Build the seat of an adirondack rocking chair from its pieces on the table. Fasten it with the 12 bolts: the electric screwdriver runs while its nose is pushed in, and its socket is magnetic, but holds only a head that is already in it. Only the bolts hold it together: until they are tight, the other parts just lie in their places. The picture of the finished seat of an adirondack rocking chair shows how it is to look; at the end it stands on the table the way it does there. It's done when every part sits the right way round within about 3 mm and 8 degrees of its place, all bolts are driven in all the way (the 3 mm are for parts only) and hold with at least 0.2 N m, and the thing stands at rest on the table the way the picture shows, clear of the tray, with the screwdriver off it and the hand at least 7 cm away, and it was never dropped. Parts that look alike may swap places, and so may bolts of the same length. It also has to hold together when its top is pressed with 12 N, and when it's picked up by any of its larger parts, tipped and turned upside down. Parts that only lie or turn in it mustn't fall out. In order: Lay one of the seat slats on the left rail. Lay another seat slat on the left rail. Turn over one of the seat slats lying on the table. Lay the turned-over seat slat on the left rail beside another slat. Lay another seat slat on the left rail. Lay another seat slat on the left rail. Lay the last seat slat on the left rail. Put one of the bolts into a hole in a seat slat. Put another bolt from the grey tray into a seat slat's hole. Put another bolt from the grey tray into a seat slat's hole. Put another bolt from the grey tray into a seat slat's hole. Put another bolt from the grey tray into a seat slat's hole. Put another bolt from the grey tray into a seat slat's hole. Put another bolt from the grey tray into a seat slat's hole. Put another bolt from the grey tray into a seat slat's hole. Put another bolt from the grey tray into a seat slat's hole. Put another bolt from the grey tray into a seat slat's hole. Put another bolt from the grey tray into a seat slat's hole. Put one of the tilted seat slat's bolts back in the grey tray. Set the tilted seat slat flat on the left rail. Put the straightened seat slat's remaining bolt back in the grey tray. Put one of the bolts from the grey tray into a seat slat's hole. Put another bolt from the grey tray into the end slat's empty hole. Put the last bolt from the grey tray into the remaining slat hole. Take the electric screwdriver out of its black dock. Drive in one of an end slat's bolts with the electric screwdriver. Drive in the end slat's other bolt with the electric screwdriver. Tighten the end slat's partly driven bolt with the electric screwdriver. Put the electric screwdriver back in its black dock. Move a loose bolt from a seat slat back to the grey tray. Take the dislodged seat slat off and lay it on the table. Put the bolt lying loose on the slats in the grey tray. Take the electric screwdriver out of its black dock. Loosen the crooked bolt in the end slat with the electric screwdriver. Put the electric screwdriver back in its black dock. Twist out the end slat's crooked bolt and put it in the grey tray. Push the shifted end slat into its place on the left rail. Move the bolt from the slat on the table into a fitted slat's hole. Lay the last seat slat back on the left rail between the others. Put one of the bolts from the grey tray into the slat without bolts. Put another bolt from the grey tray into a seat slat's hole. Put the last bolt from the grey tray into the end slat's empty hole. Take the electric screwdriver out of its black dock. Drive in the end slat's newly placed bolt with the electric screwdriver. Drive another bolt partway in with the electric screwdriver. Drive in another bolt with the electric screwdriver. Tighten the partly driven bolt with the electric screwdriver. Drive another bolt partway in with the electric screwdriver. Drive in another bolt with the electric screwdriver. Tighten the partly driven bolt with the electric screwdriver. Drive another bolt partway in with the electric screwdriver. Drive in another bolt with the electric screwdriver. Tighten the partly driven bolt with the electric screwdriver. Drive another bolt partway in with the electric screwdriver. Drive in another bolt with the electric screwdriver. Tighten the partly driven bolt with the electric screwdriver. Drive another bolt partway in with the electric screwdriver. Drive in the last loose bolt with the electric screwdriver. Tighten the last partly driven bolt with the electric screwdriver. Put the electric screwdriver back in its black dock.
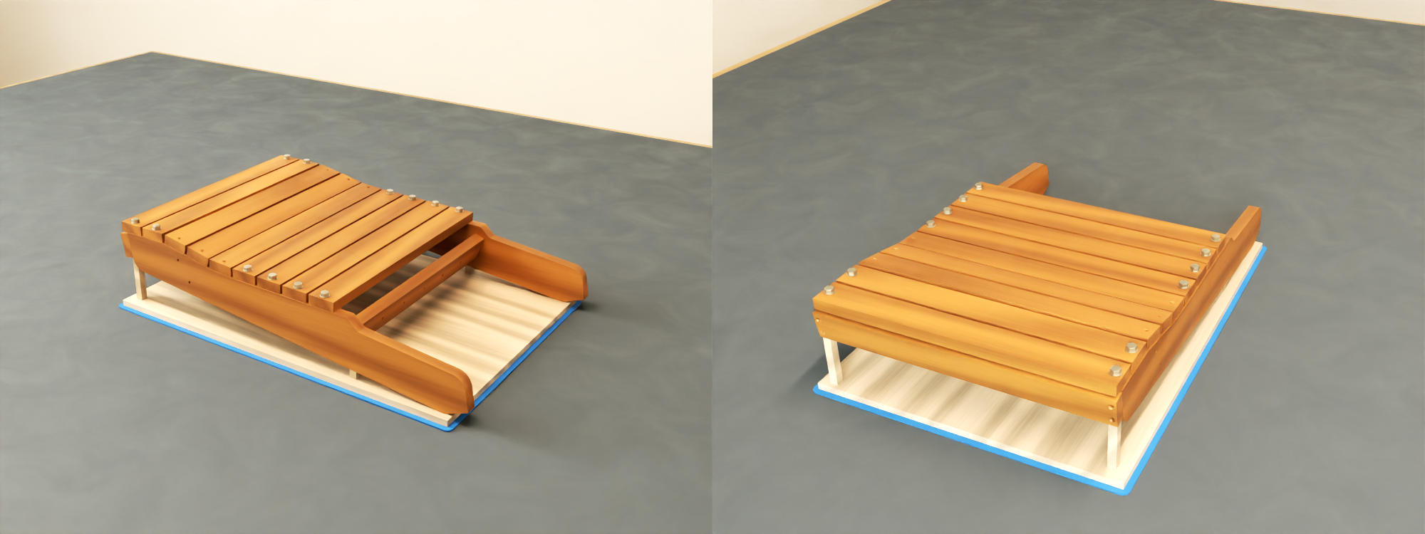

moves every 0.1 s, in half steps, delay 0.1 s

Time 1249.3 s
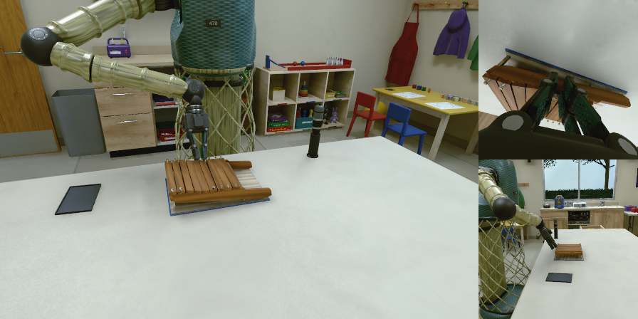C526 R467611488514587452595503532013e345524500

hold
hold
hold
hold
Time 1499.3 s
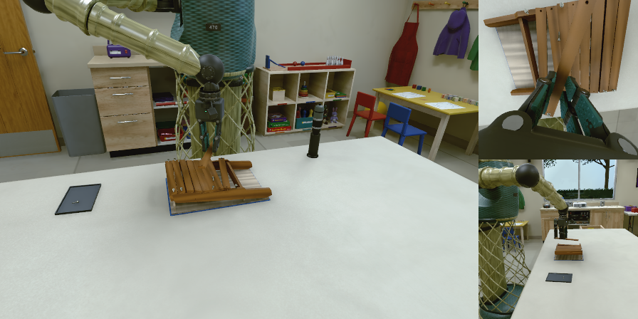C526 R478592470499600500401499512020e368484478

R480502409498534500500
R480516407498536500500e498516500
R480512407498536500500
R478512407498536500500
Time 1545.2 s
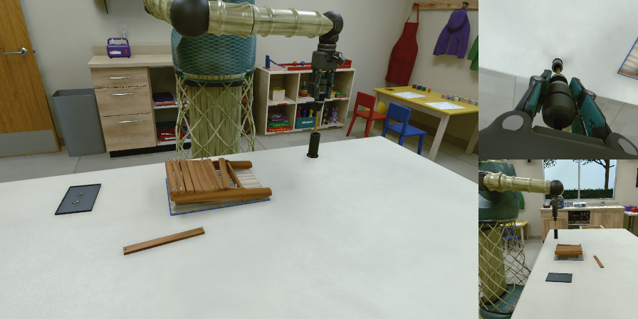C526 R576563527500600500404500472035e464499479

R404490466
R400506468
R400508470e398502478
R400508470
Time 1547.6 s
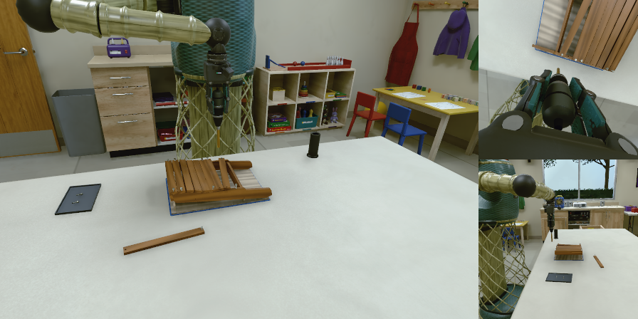C526 R482569498500600500404500472035e364498480

R500498502
Re498508502
hold
hold
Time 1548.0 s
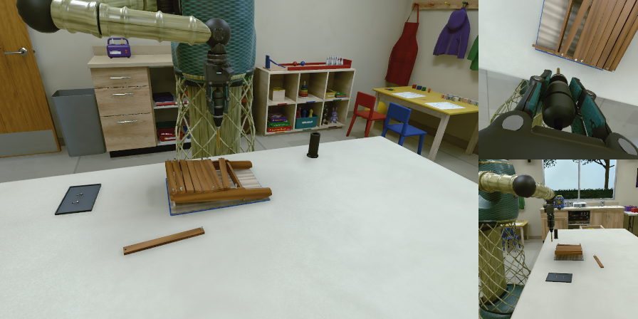C526 R482569498500600500404500472035e364499480

hold
hold
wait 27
R503496492
R507494480
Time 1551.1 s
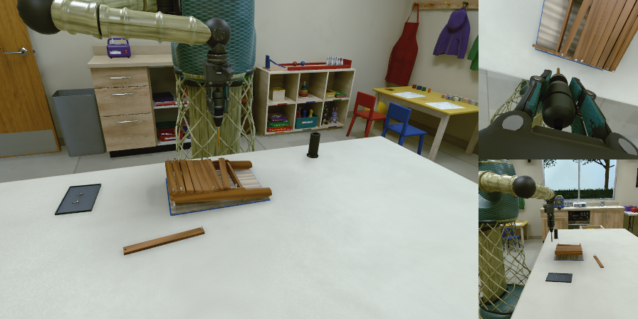C526 R482569498500600500404500472035e364499481

R508494471
R508496467
R510500467
R510504469
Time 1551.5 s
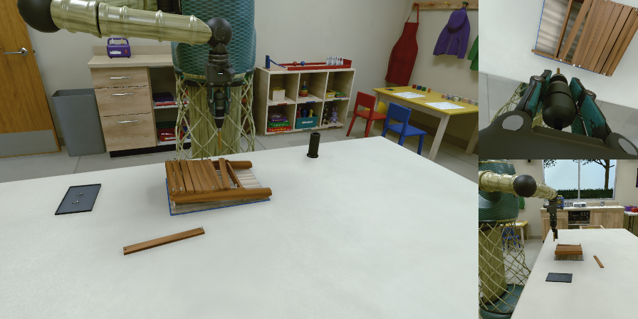C526 R484569493500600500404500472035e365498480

R508512475e506510500
R505520484
R504518494
hold
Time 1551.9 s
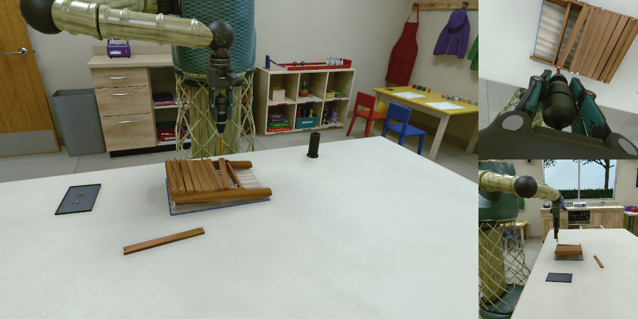C526 R485572487500600500404500472035e366499480

hold
R500496500
hold
hold
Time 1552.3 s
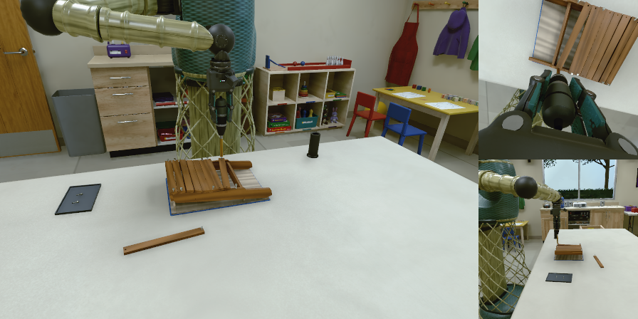C526 R486573486500600500404500472035e367500480

hold
hold
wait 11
R500498502500506500500
R502498502500526500500
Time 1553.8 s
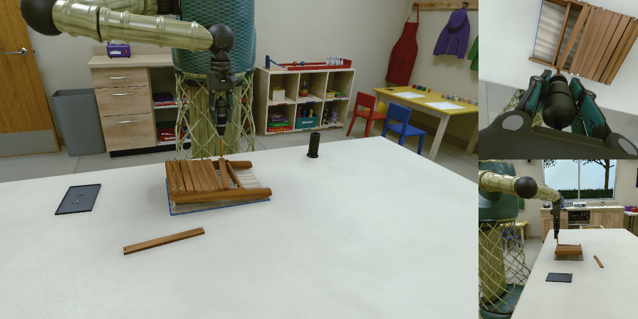C526 R485573486500600500404500472035e366500480

R502498500500550500500e500514502
R502498500500578500500
R500498500500598500500e498524504
R500498502500604500500
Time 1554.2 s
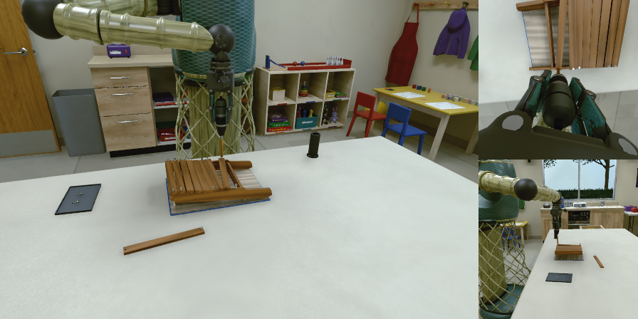C526 R486573486500600500402500517035e366502480

R502498502500604500500e500528504
R502498500498606502500
R502500500500606502500e500528506
R502498500500606500500
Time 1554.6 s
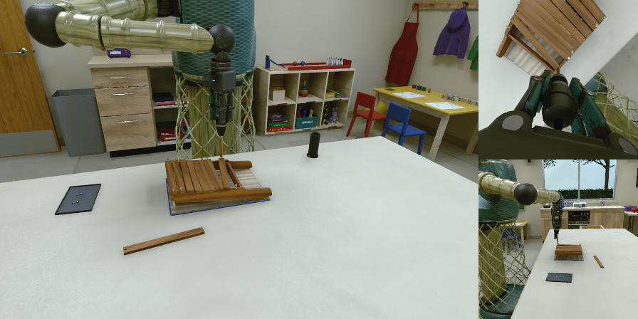C526 R486573486499600500443500582035e366507481

R502498500498606500500e498528508
R500498498498604500500
R500498498500606500500e498530508
R500498500500606500500
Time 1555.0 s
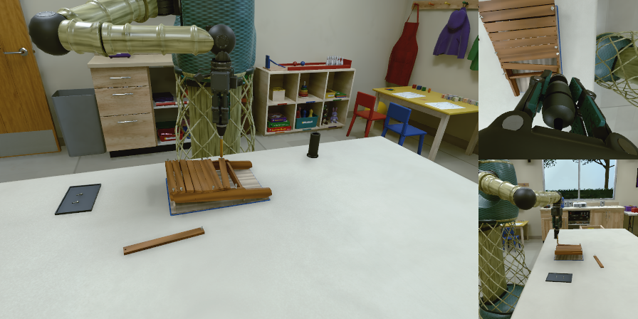C526 R486573486500600500519500598035e366513482

R500498500500606500500e500530508
R500498500498606500500
R500498500498606500500e501532510
R500498500500606500500
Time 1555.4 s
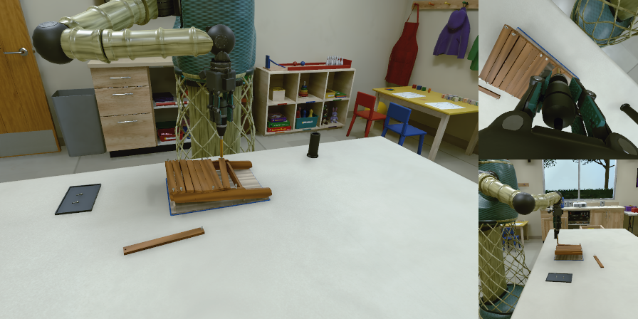C526 R486574486500600500577500563035e366520484

R500498500500606500500e501534512
R500498500500606500500
R500498500500604500500e503534512
R498498500500606502500
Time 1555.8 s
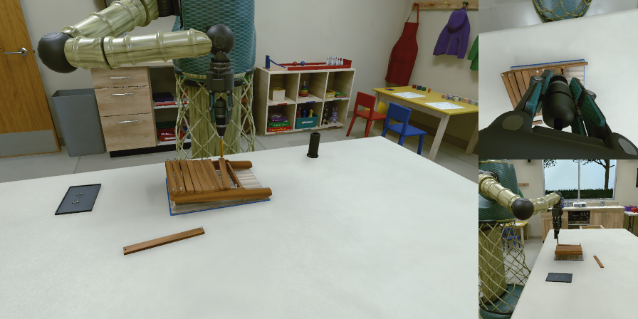C526 R486573486500600500599500489035e366527487

R498498502500598502500
R500498502498580500500e500492498
R500500502498556500500
R500498500500528500500e498490496
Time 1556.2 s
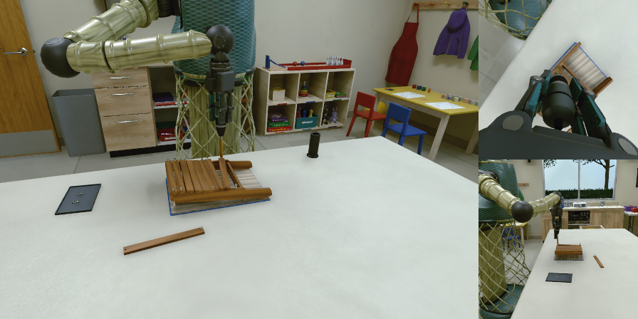C526 R485574486500600500565500424035e366530488

R502500502
R502502500
hold
R498500500
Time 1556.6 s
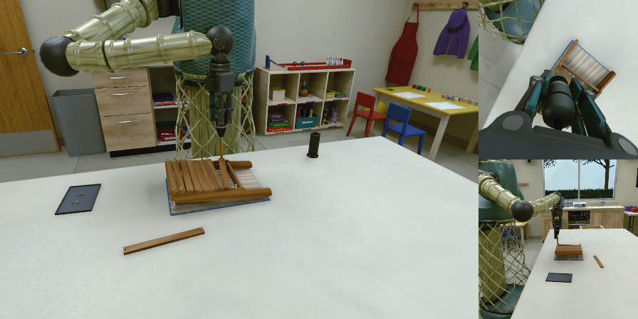C526 R486574486500600500559500419035e366529488

R498500498
R500500498
R504500498
R506500500
